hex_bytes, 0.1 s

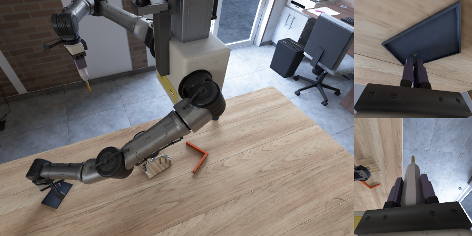R -413 530 806, 0 100 0, -62 0 79, 34. L -527 913 430, -11 98 15, -82 -1 -57, 6. Base. Camera 1701, 1 73 68, 100 -2 0

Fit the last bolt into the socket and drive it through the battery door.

800800800800800800FFA80780181B800800800E9F800800800
